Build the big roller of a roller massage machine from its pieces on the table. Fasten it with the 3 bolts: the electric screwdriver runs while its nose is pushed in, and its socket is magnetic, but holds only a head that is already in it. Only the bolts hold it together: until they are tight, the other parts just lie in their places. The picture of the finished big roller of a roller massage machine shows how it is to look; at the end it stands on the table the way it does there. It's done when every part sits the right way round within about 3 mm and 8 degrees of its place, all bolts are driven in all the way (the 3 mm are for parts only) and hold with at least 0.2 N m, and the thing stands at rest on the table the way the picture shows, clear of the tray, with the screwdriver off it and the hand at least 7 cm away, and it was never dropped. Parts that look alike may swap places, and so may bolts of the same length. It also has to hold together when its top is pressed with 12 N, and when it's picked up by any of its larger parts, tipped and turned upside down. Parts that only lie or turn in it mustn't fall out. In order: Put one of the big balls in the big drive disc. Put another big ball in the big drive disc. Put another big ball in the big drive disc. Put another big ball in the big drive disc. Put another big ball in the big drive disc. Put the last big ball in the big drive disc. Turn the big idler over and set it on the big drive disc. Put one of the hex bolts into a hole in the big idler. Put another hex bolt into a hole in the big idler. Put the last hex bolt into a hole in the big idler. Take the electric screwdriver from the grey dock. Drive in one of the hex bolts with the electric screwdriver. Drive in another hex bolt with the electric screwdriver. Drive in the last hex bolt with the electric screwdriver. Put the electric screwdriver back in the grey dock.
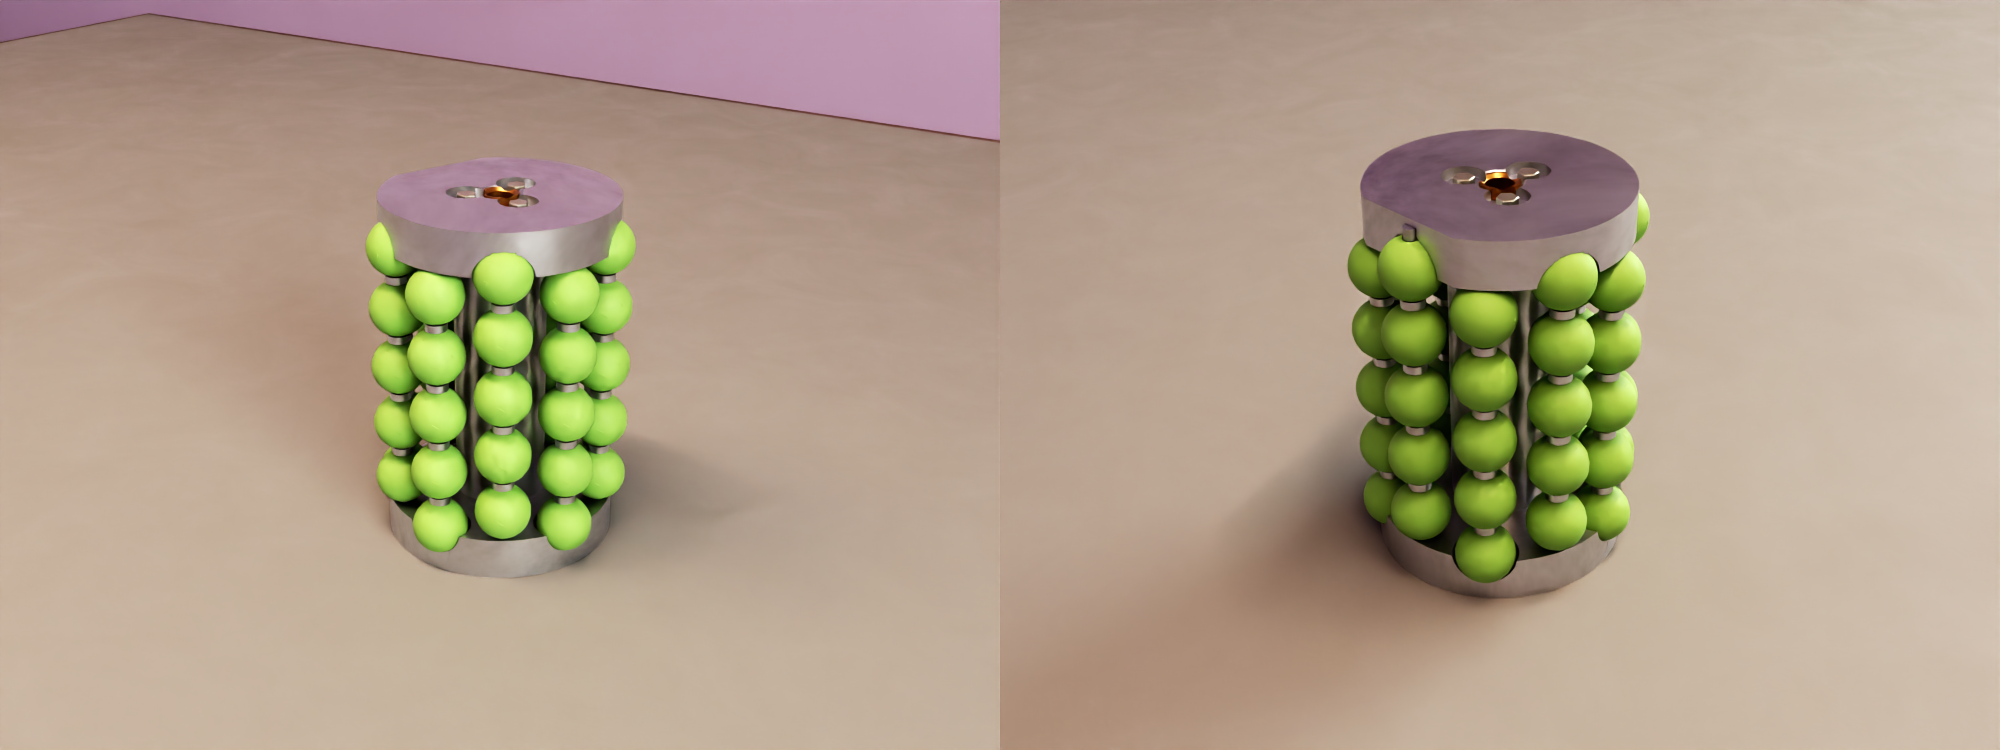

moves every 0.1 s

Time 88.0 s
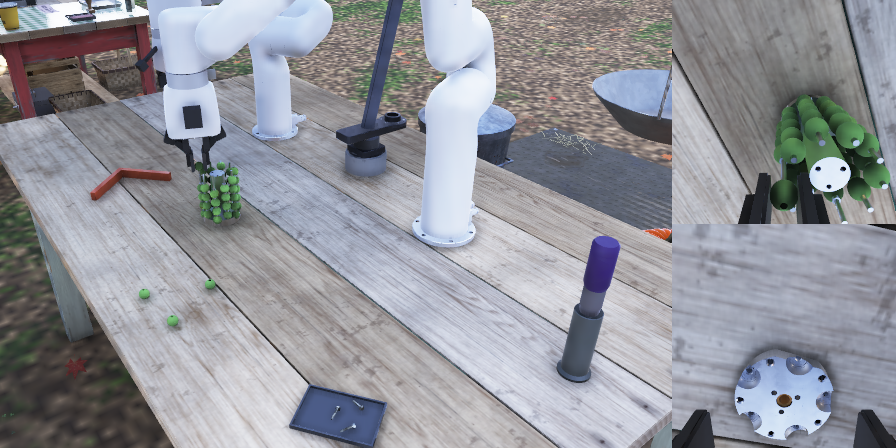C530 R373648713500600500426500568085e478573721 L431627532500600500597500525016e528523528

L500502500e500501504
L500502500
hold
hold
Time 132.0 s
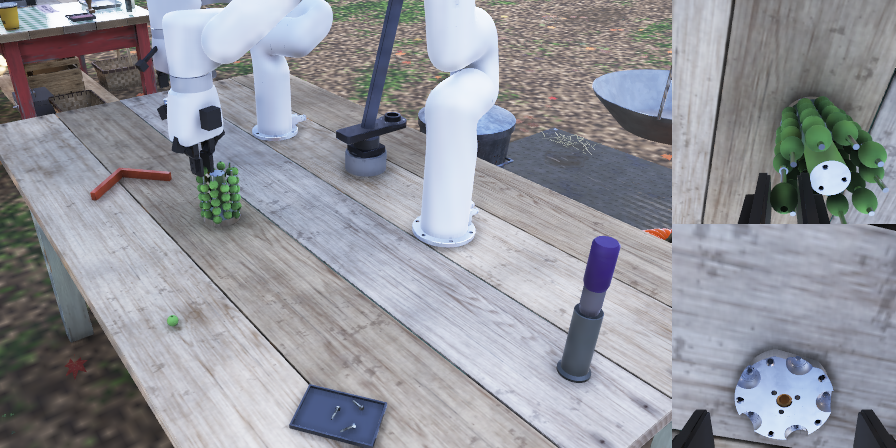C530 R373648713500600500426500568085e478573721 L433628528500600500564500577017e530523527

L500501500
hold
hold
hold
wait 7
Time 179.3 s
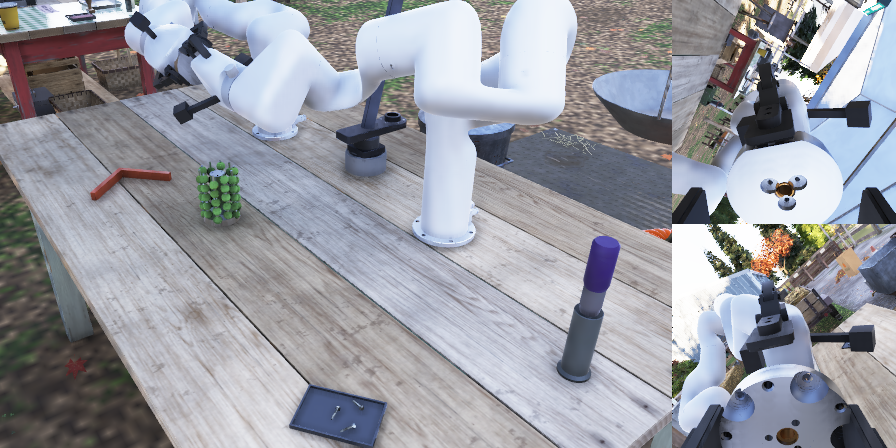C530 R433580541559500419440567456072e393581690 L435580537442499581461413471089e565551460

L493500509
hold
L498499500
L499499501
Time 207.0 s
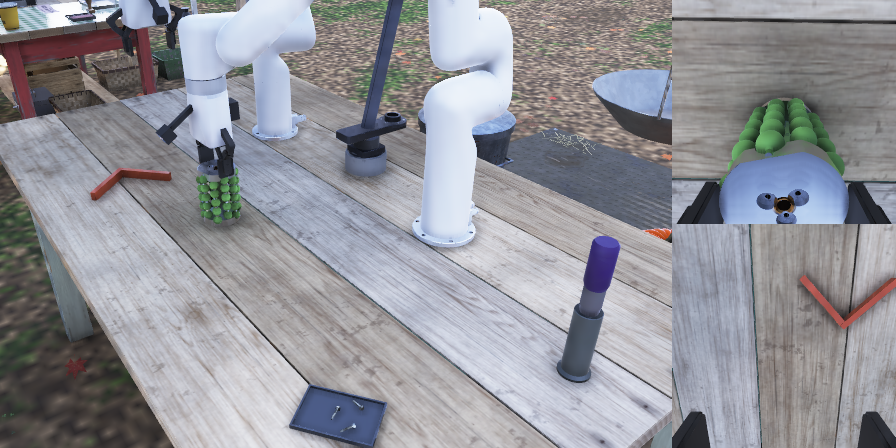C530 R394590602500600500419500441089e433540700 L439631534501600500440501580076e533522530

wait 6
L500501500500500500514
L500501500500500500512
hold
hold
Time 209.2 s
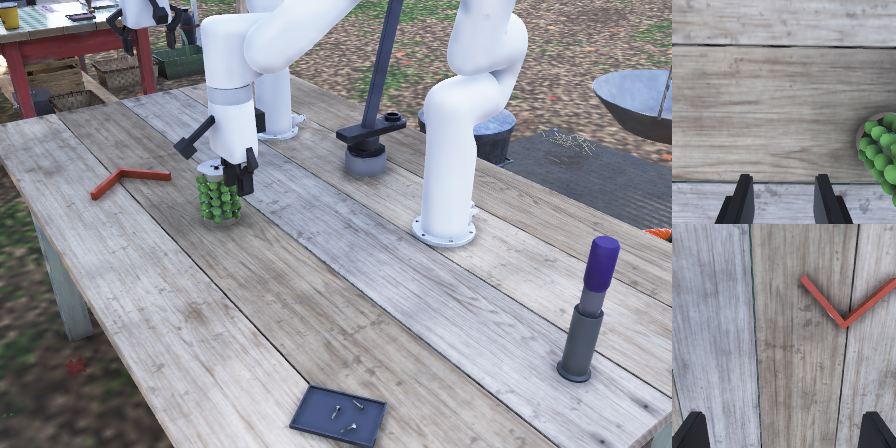C530 R394590602501600500419500441089e433540700 L456625501500600500440500580035e553520505

L525507451e519504484
L524507453
L524506453
L524505453e513504493
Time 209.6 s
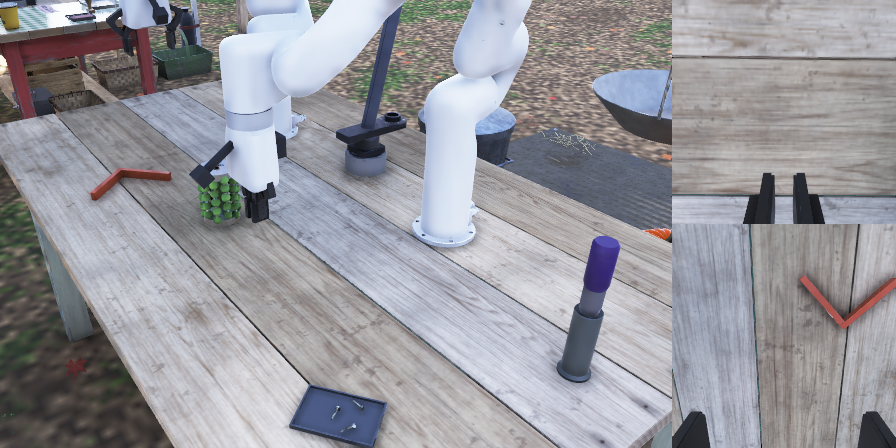C530 R394590602501600500419500441089e433540700 L467628480500600500440500580012e561522500

L523505453
L524506452
L524507451499501500500e503502496
L524506451
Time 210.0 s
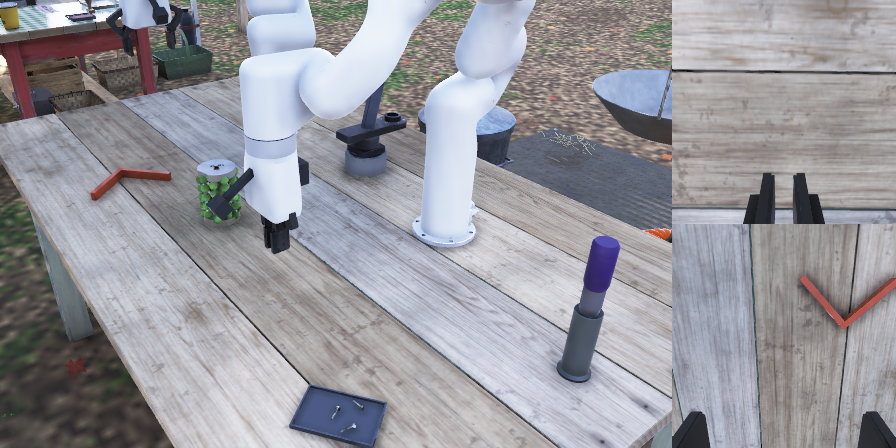C530 R394590602500600500419500441089e433540700 L477630460500600500440500580012e565523498

L523506453
L523506454e497502493
L523506453
L522506453
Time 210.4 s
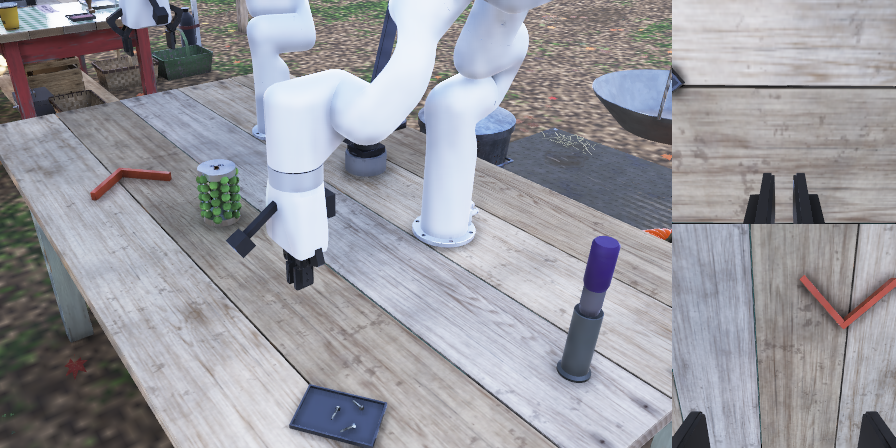C530 R394590602500600500419500441089e433540700 L487633440500600500441500580012e564524495

L521506452
L524507450500500500500
L525507452
L525508453
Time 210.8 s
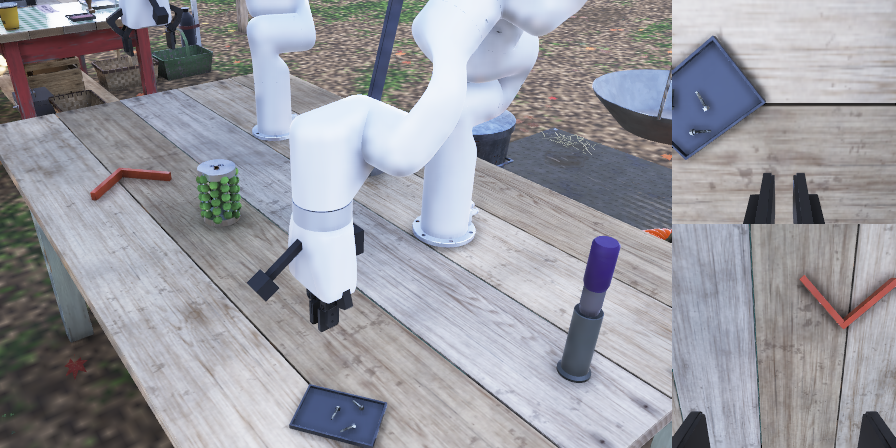C530 R394590602500600500419500441089e433540700 L497636419500600501441499581012e566528485

L523508453
L517511465
L510514479
L503512493
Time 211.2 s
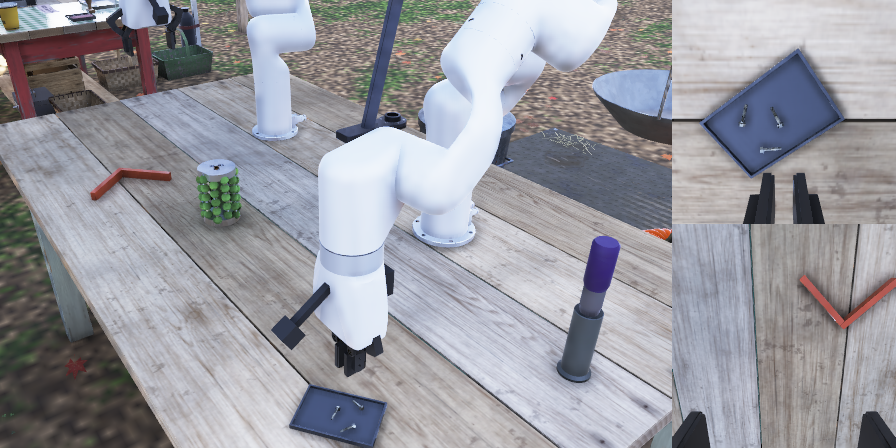C530 R394590602500600500419500441089e433540700 L505641404500600501441499581012e570535475

L500504498
hold
hold
hold
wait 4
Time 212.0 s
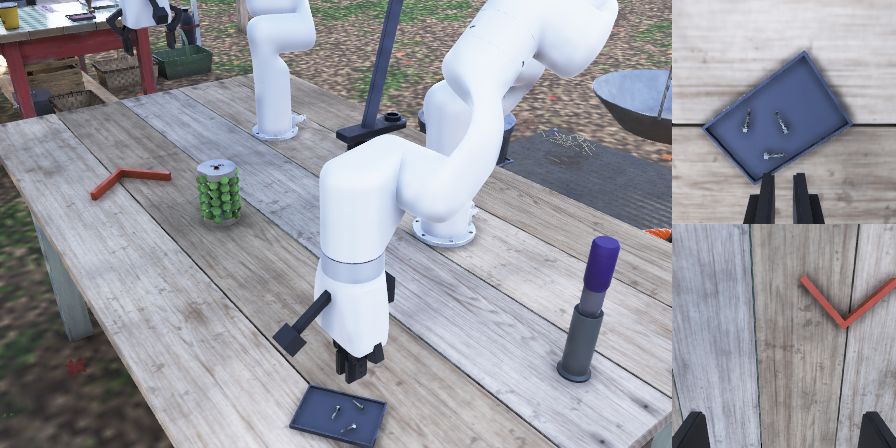C530 R394590602501600500419500441089e433540700 L505642404500600500441500581012e570536475

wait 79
L500500500500499500500
L501500499499496500500
L502500499499491500500
L502501499499487500500
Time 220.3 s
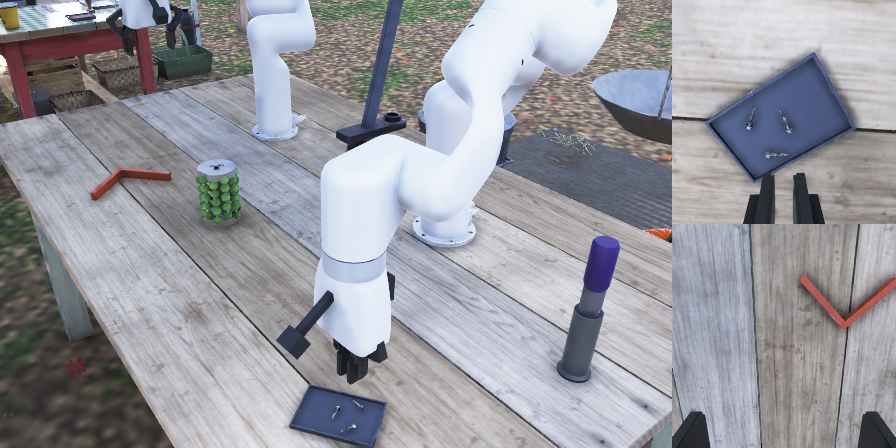C530 R394590602500600500419500441089e433540700 L505642403500600499434501575012e569535475

L502501498499483500500
L502501498498482500500
L502501498498481501500
L502502498498481501500
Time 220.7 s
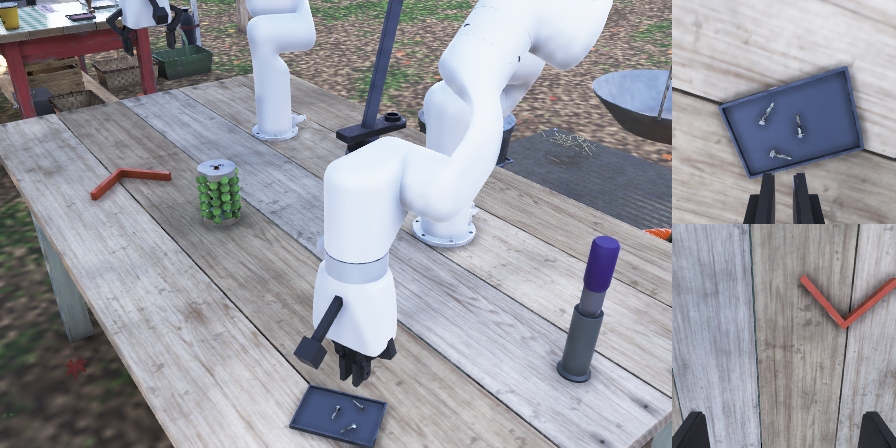C530 R394590602500600500419500441089e433540700 L506643402500600497416502554012e568534476

L502501497498481500500
L501501499498482500500
L502502499498482500500
L502502498498481500500
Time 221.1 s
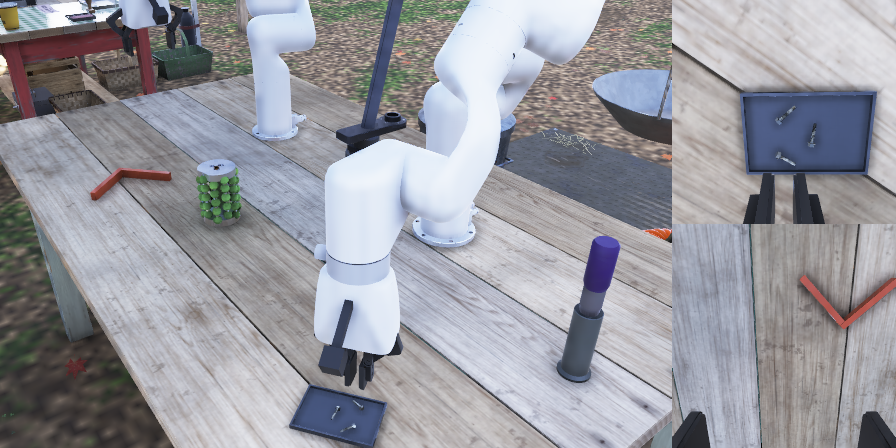C530 R394590602500600500419500441089e433540700 L507643402501600494404503529012e565533478

L501501497498482501500
L501502498498482501500
L503503498498481500500e491496503
L501502498497482500500
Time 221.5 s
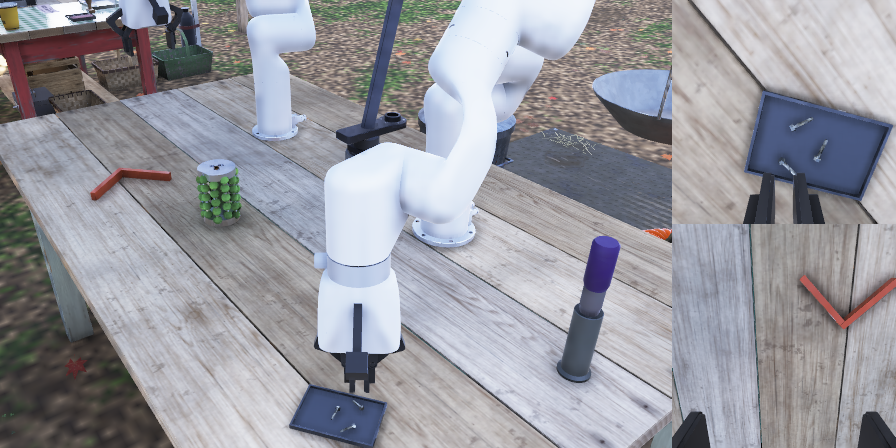C530 R394590602500600500419500441089e433540700 L507644401503600492400503502012e563532478

L502501498497481500500
L503502498498481500500
L502501498498481500500
L501501498498482501500
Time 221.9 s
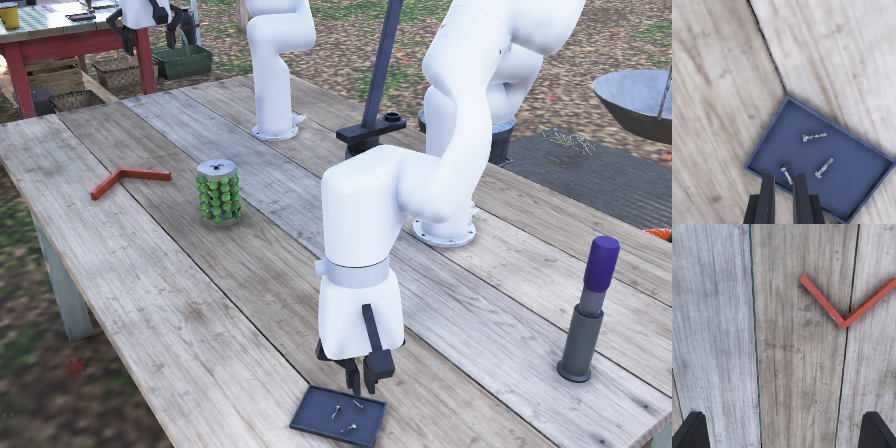C530 R394590602500600500419500441089e433540700 L508645400505599489403502474012e560531479

L502501498498482501500
L502501499499482500500
L501500498498484500500
L501501498498487500500
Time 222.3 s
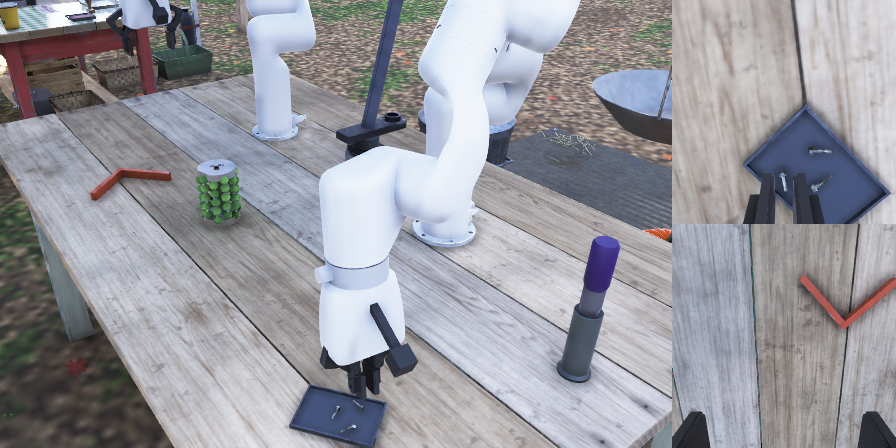C530 R394590602500600500419500441089e433540700 L509645399507599488413500451012e558531479

L501502500499491500500
hold
hold
hold
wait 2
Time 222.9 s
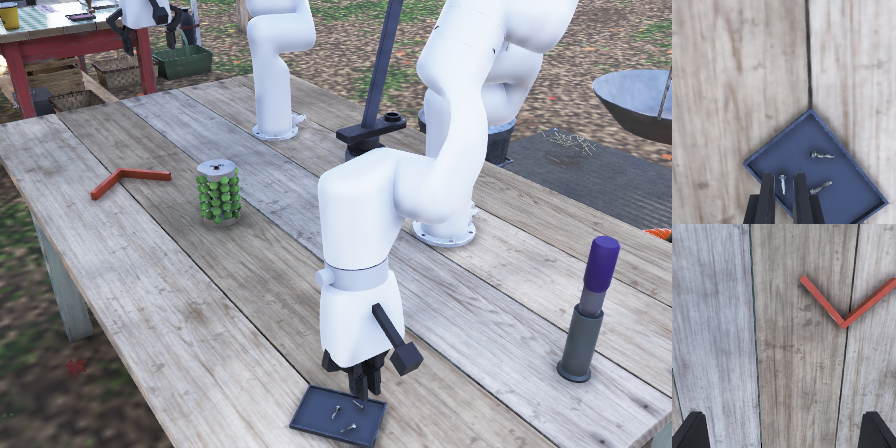C530 R394590602501600500419500441089e433540700 L509645399508599488416500446012e558531479

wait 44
L500507500500501500500
L499517500500502500500
L499523501e497508488
L499521500500501500500
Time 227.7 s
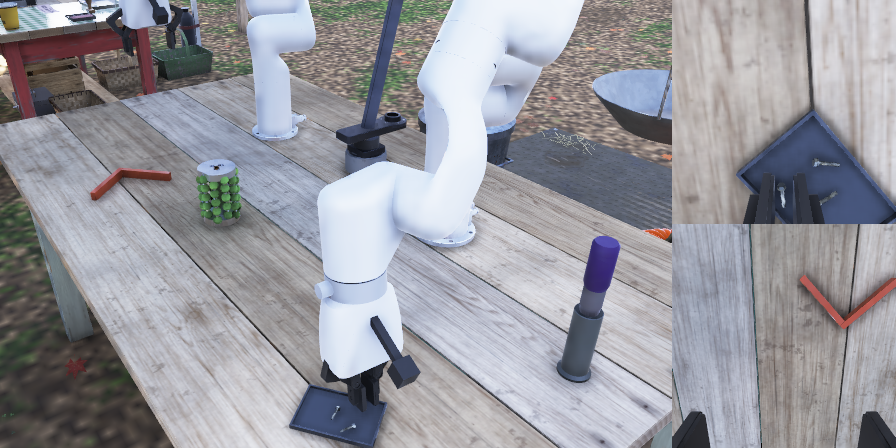C530 R394590602500600500419500441089e433540700 L509651399507599489415501448012e557533476

L500514500
L501508500
L500502499
hold
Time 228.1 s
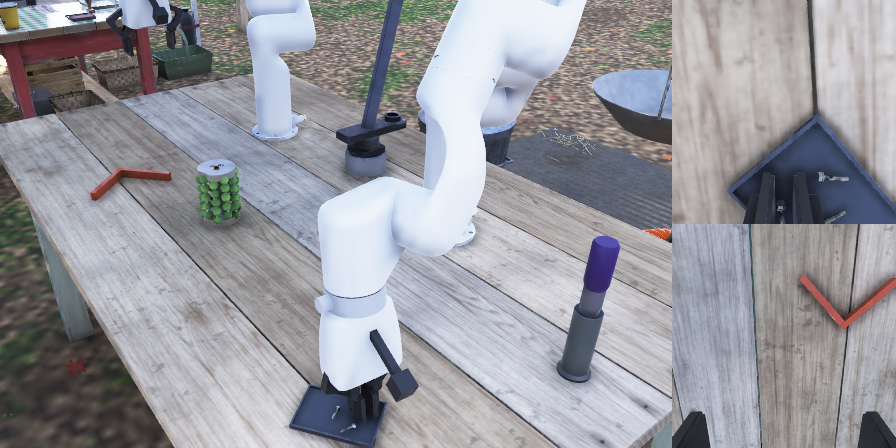C530 R394590602500600500419500441089e433540700 L509655399507599488414500448012e557535474

L501501500
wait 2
L501501500500500500494
L501501500500500500494
L501501500500500500494
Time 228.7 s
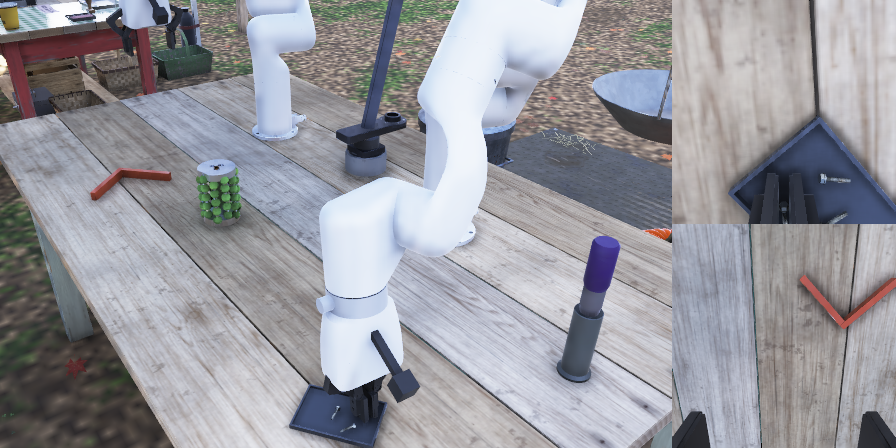C530 R394590602501600500419500441089e433540700 L509655399507599488414500448007e557535474

L500501500500500500493
hold
hold
hold
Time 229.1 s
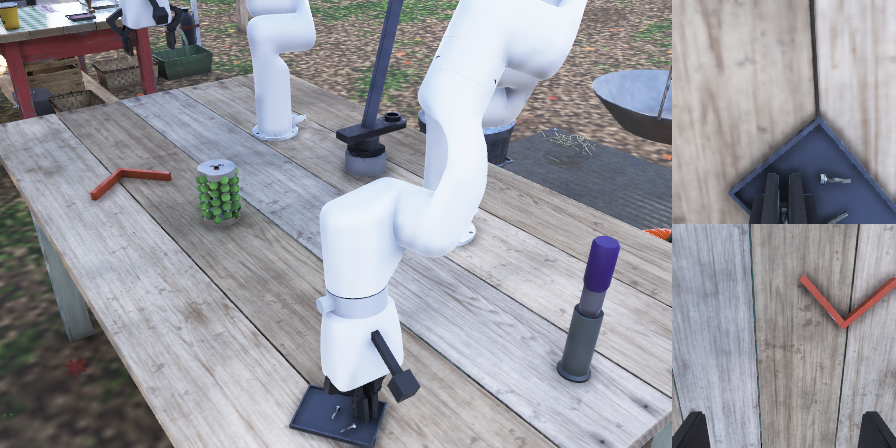C530 R394590602501600500419500441089e433540700 L509655399507599489414500448006e557535474

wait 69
Le503502498
Le513506494
Le522510491
Le526514490
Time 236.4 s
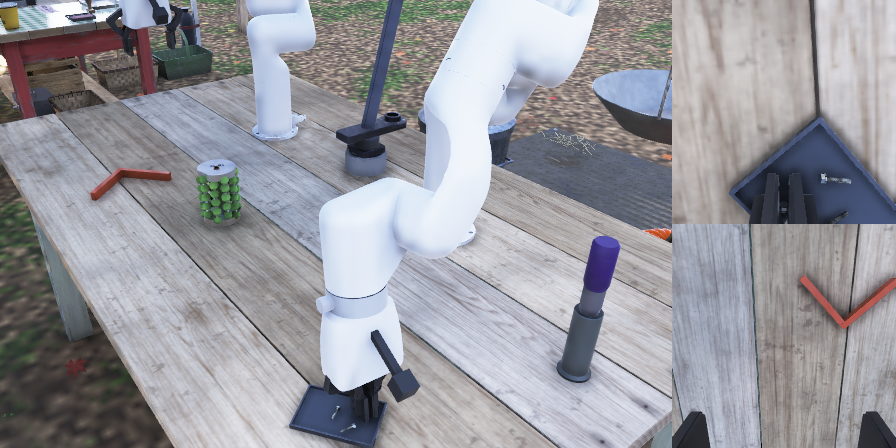C530 R394590602501600500419500441089e433540700 L509655399507599488414500448006e562537472

L499500500e526514491
L499492499499501500500
L500480499498502500500
L499464499494504500500
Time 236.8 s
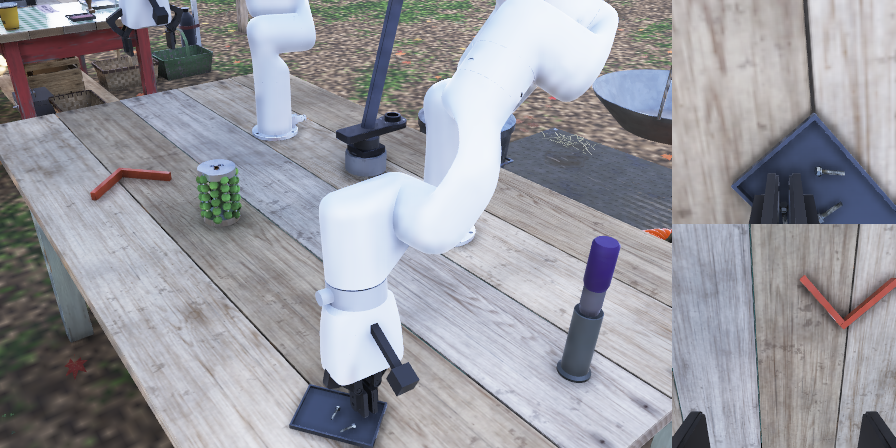C530 R394590602501600500419501441089e433540700 L509651399507599486414499450006e569538472

L499456501492505500500
R500500500 L491450505488507500500
L483456513488508500500
L473463521487509500500
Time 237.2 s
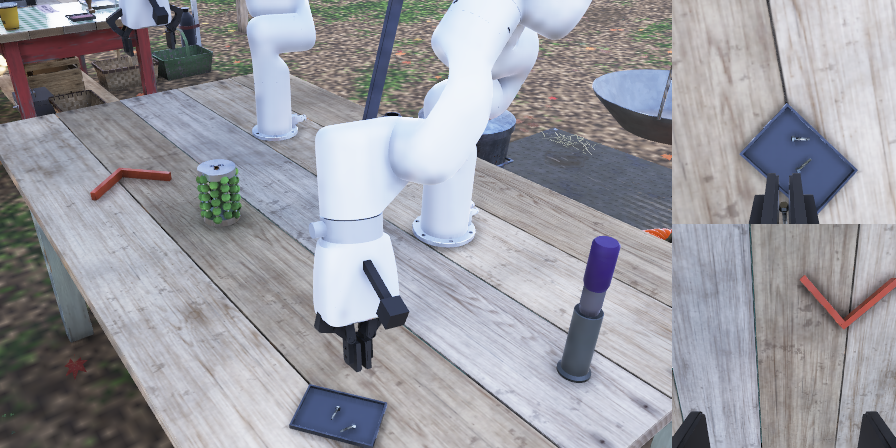C530 R394590602501600500419501441089e433540700 L506632401505595471409492459006e565527488

L467467526488508500500e471478549
L463476530489507500500e477486540
L463482530489507499500
L462484532489507499500
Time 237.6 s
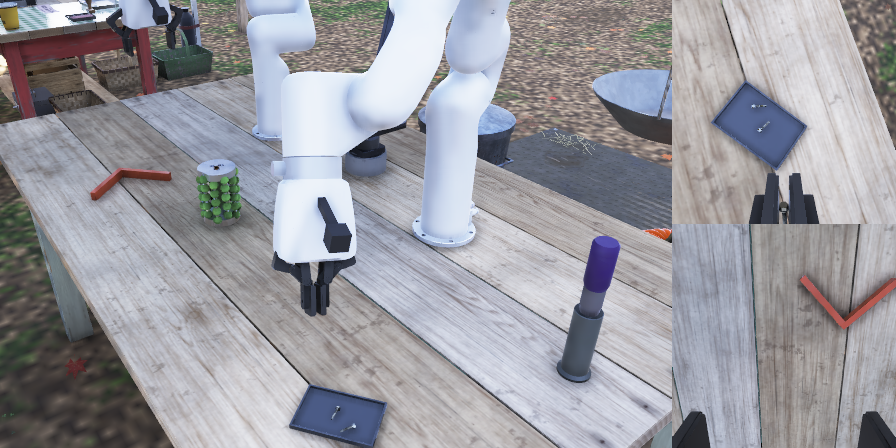C530 R394590602501600500419501441089e433540700 L491621413501589454405486471006e557520505

L460482531489507500500
L460483532489507500500e508500501
L461484533488507500500
L463484534488507500500
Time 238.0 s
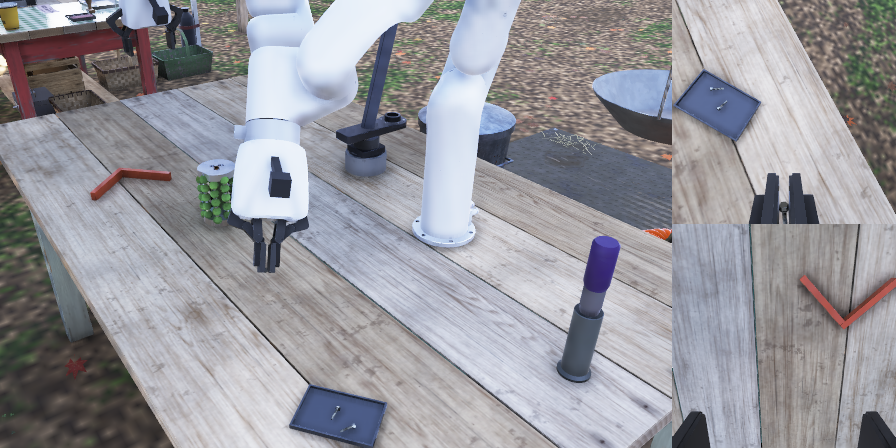C530 R394590602501600500419501441089e433540700 L474614427496580440403482484006e560520506

L463485537488508500500
L466485539488508500500
L470488539488507500500
L470489543487508500500
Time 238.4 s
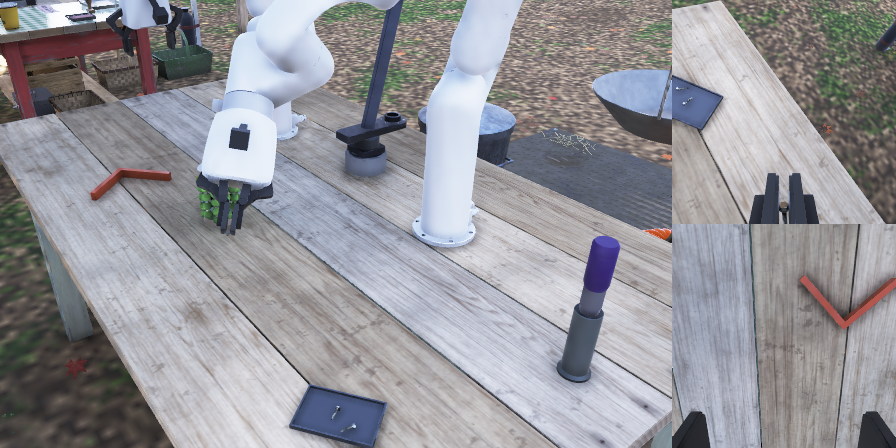C530 R394590602501600500419501441089e433540700 L460608443488568428402480498006e559520508

L472492546487508499500
L475494548487508499500
L478495550487507500500
L482496551487507500500
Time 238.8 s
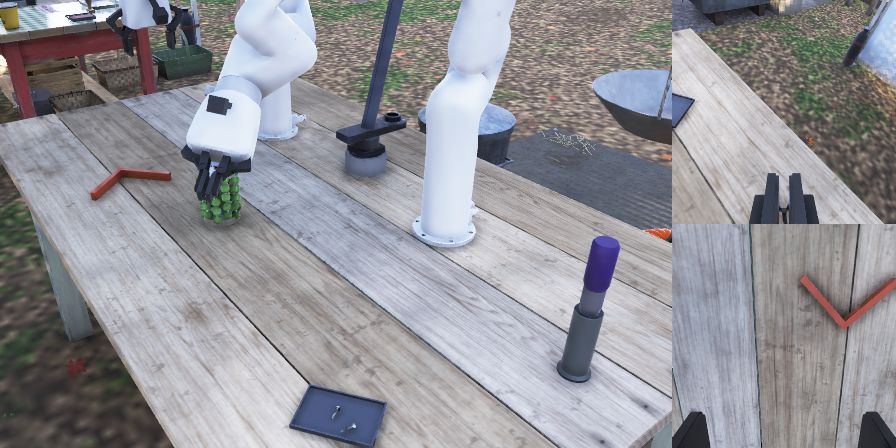C530 R394590602501600500419501441089e433540700 L449605462479554418402482513006e553519512

L485497551488508500500
L490500549488507500500
L492502552488507500500
L494503552488507500500
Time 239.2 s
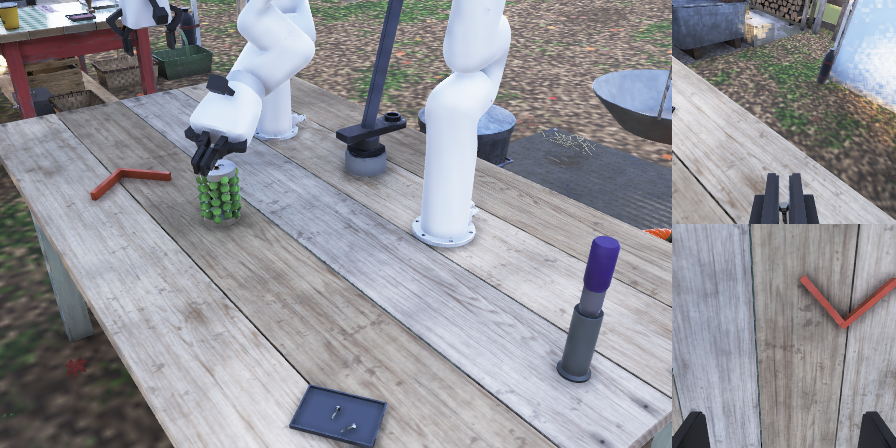C530 R394590602501600500419501441089e433540700 L444605484470539413405485527006e547519518

L495504553489507500500
L496505553489506500500
L496505553488506500500
L497505553488507499500
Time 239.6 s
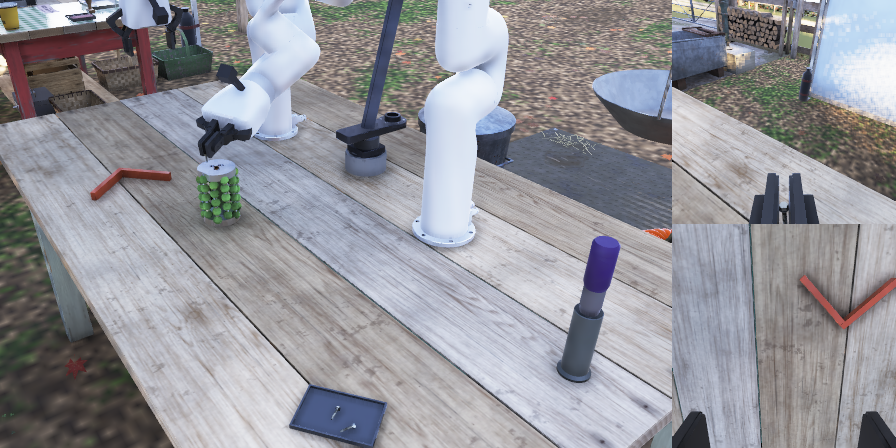C530 R394590602501600500419501441089e433540700 L443606507461524411408491538006e539520528

L497506552488507500500e482510533
L496508551488507500500
L496513549487508500500
L497524535487508500500
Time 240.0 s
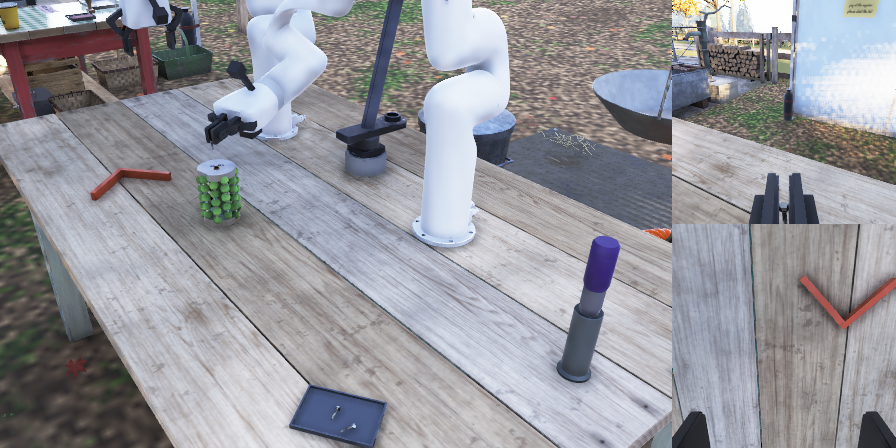C530 R394590602501600500419501441089e433540700 L441610528451509413413499549006e531526542

L499534522489507500500
L499531508492505500500
L499521503496503500500
L500511500
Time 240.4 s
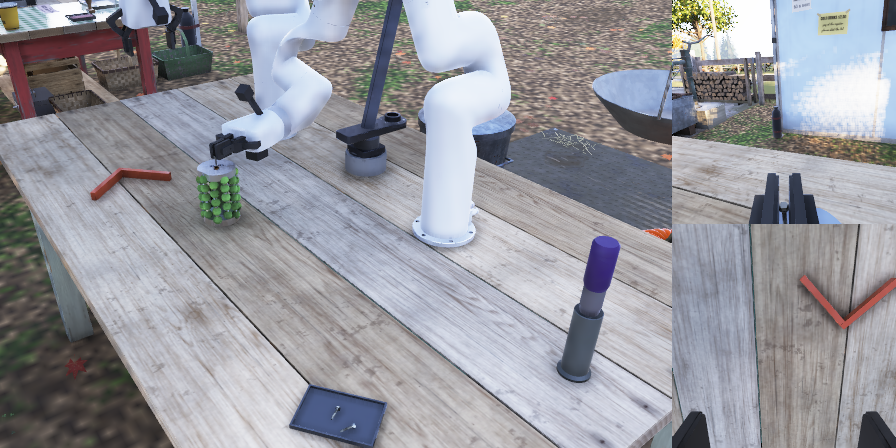C530 R394590602500600500419500441089e433540700 L441622534445498417417505555006e523534553

hold
hold
hold
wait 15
L499501501
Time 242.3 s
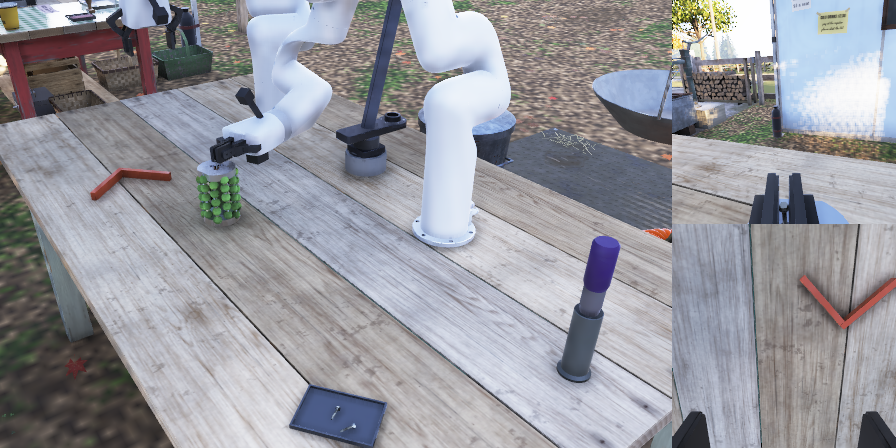C530 R394590602501600500419500441089e433540700 L441623534445499417417505555006e523534554

L499502501
L500502500499500500500
hold
hold
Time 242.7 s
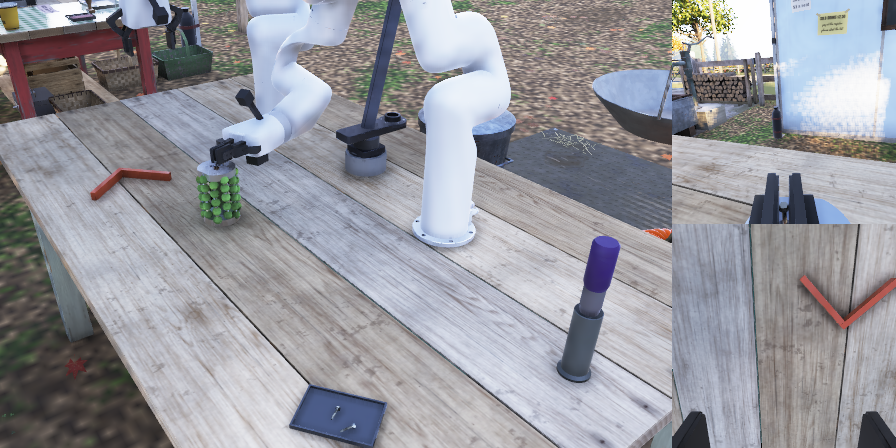C530 R394590602501600500419500441089e433540700 L441624534445498417417506555006e522535555

hold
hold
hold
L500501500
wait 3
L500501500
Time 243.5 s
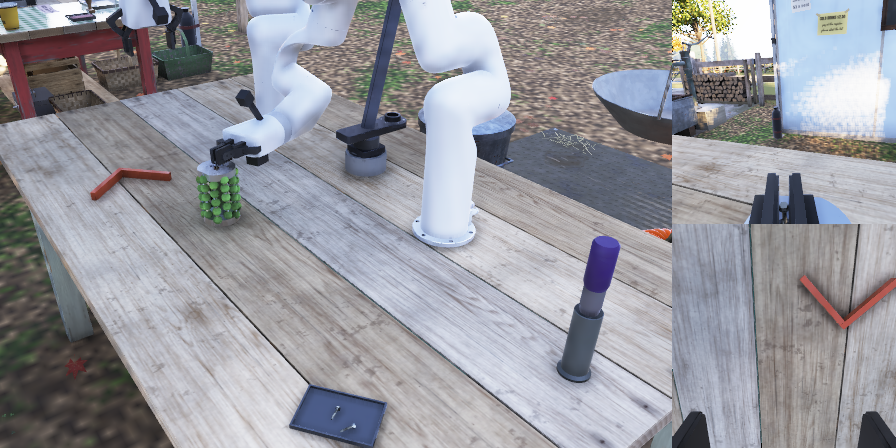C530 R394590602501600500419500441089e433540700 L441624534445498417417506555006e522535555

hold
L500501500
L500501500
hold
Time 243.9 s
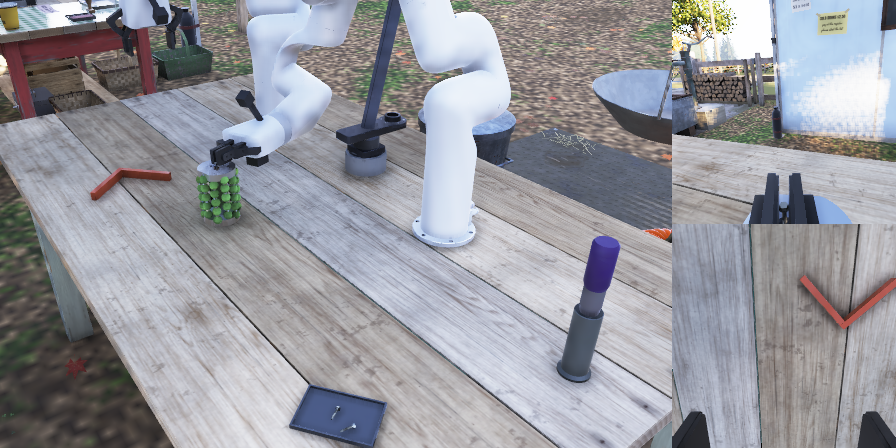C530 R394590602501600500419500441089e433540700 L441624534445498417417506555006e522535555

hold
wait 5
L500501500
hold
L500501500
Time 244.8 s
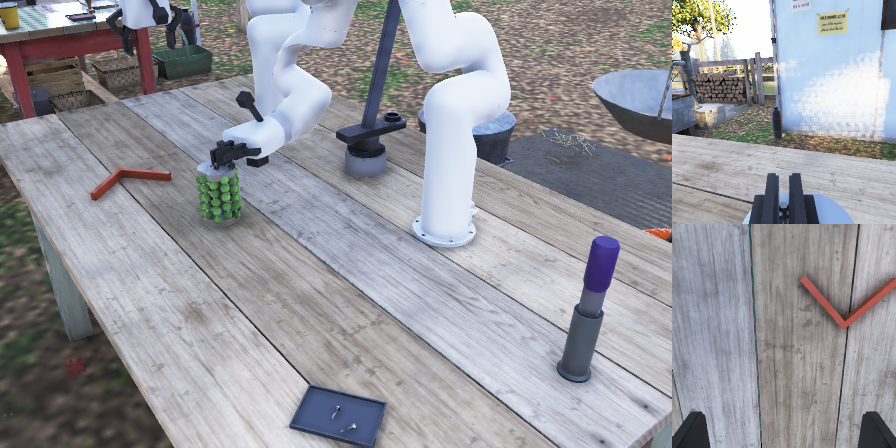C530 R394590602501600500419500441089e433540700 L441625534445498417417506555006e522536555

L500501500
hold
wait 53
L500501500
L500502500
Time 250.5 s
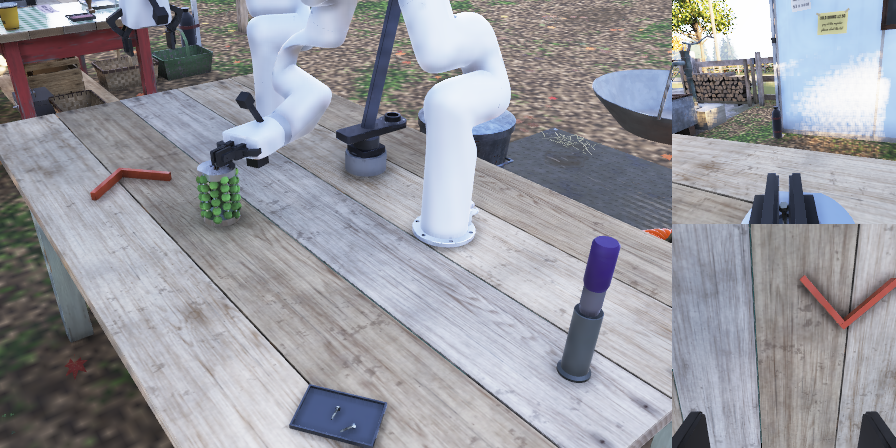C530 R394590602501600500419500441089e433540700 L441625534445498417417506555006e521536555

L500502500
L500501500500500500515
L500501500500500500506
hold
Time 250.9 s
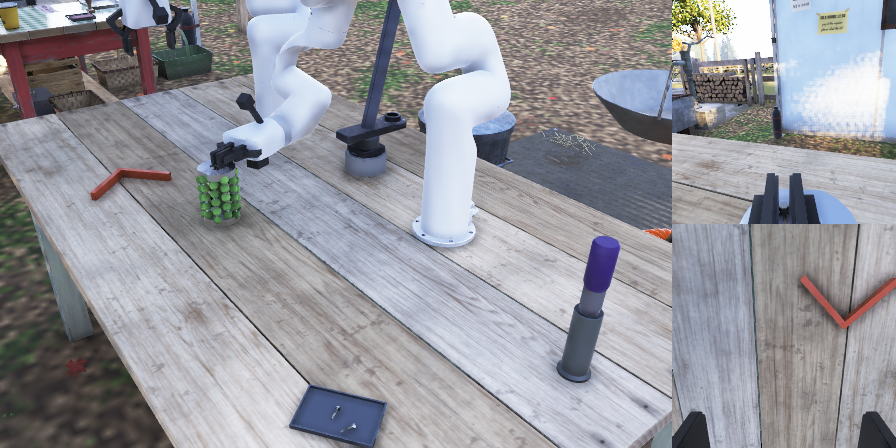C530 R394590602501600500419500441089e433540700 L441626534445498417417506555010e521536556

hold
L501495501501500500500
L503487504501499501500
L504474504503496503500
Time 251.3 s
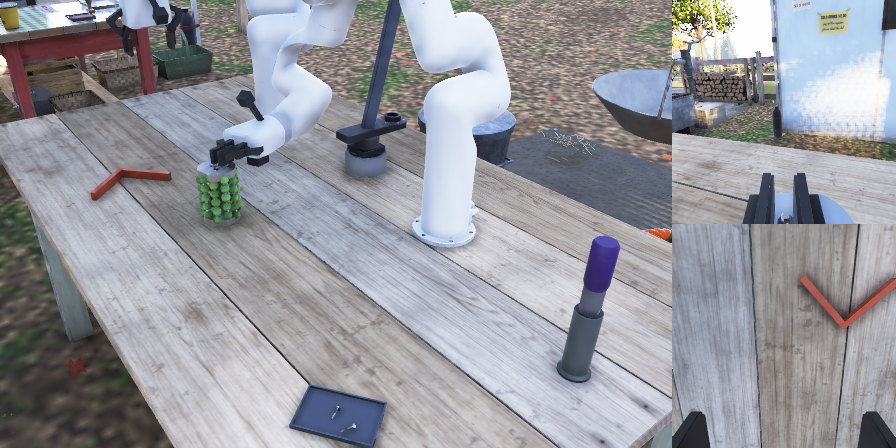C530 R394590602501600500419500441089e433540700 L441623535445498416416505555012e522535554

L504462501507491505500
L502457489509487507500
L503463476510485508500
L504474463509485509500
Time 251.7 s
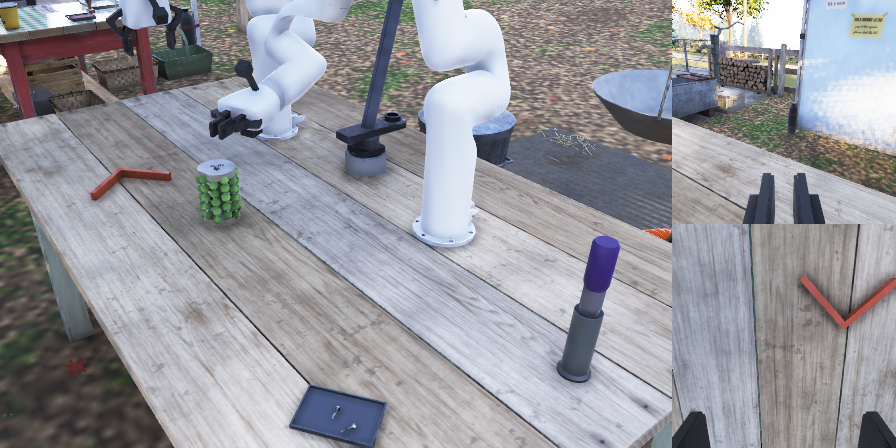C530 R394590602501600500419500441089e433540700 L443608530459504409409491540012e528528546

L503482458509485509500
L503486453510485508500
L503487448510486508500
L504487447510486508500
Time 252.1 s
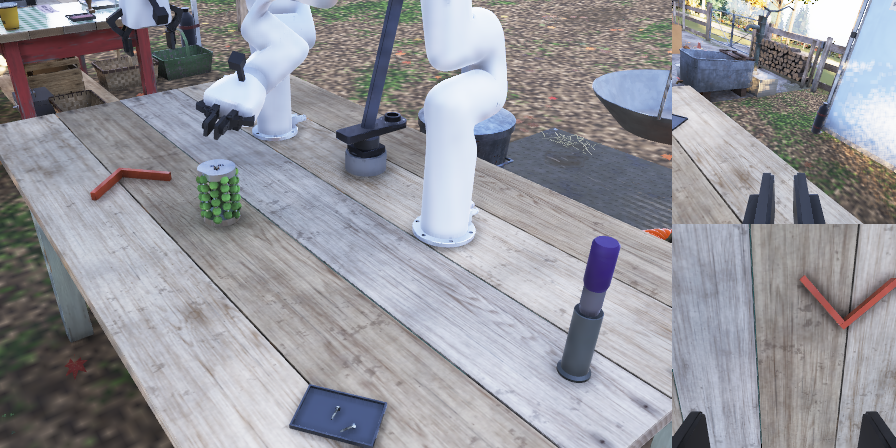C530 R394590602500600500419500441089e433540700 L444601511478514403405475518012e531524536

L505488449510486508500
L505487450510486509500
L506489448510486508500
L506490447510486509500
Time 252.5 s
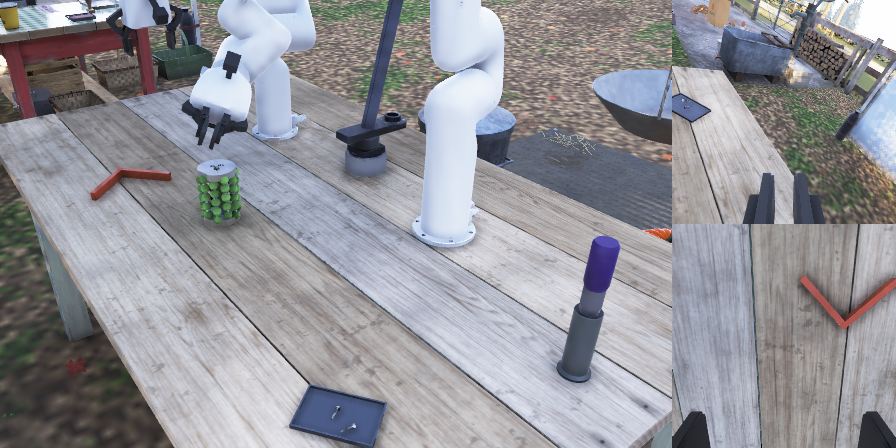C530 R394590602500600500419500441089e433540700 L446596489496526404407463494012e535521527

L507493450510487508500
L509495450510486508500
L511496451510486509500
L513498454510487508500
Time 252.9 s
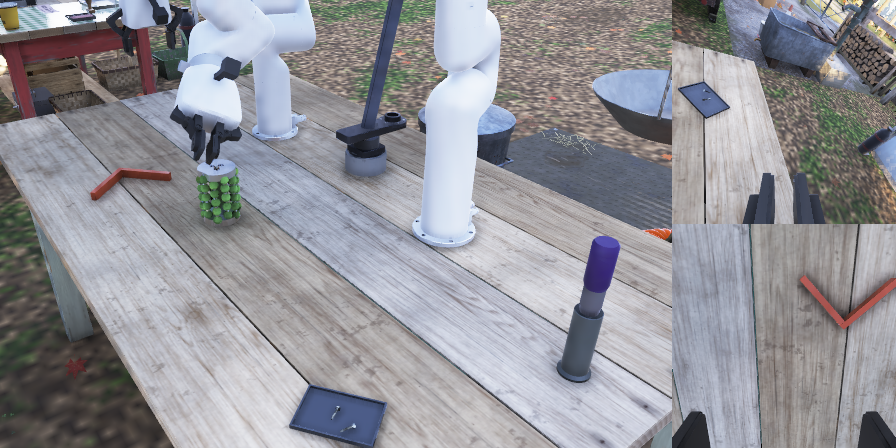C530 R394590602500600500419500441089e433540700 L450594468511540409416454470012e538520522

L515499453510486508500
L516501455510486509500
L518503455510486509500
L520503456510486509500
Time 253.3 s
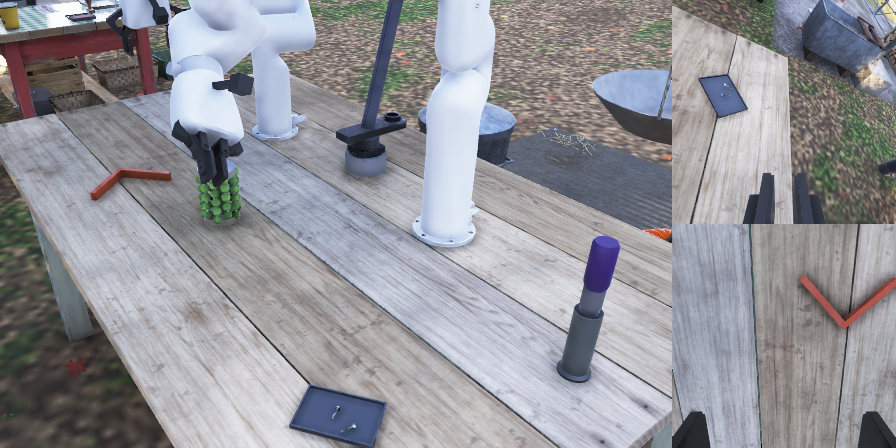C530 R394590602500600500419500441089e433540700 L457594448523555420431451447012e540520517

L521505459510487508500
L523507460510487508500
L527510461510486508500
L529512464510486509500
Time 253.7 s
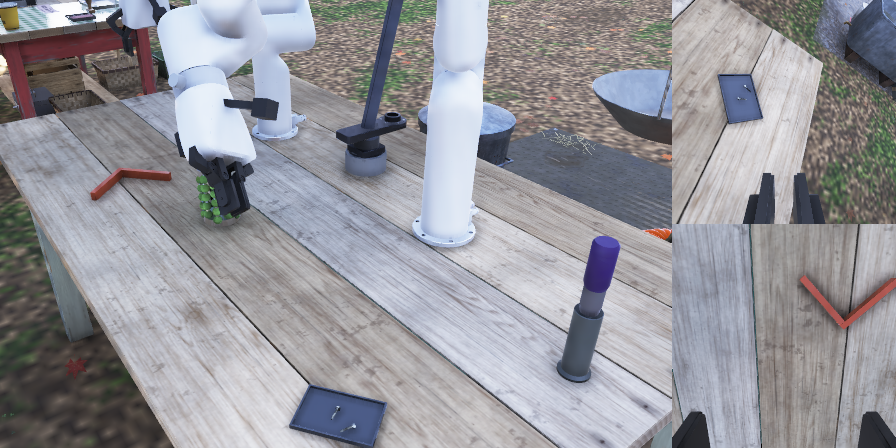C530 R394590602500600500419500441089e433540700 L467597431531569434450453427012e539520514

L532514465510486509500
L535515465509487509500
L535517467509487508500
L537519467510486508500e489503495
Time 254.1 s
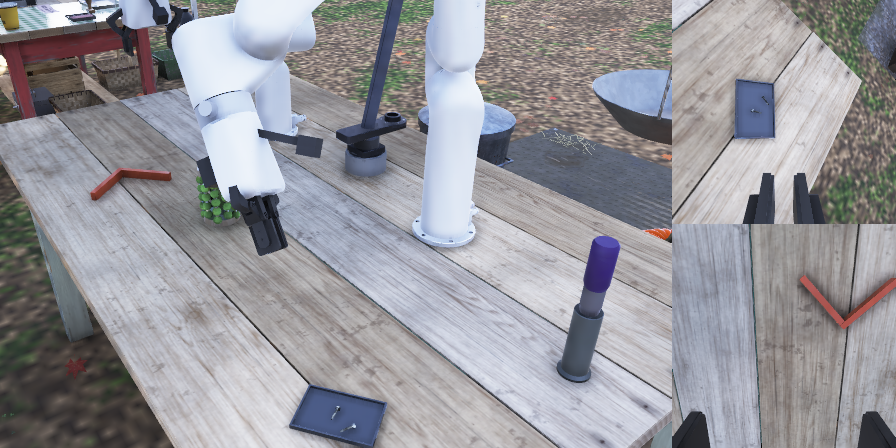C530 R394590602500600500419500441089e433540700 L481603417533581451472459413012e538521511

L536520468510486509500
L536519469510487509500
L537520469510486509500
L533522471510486509500
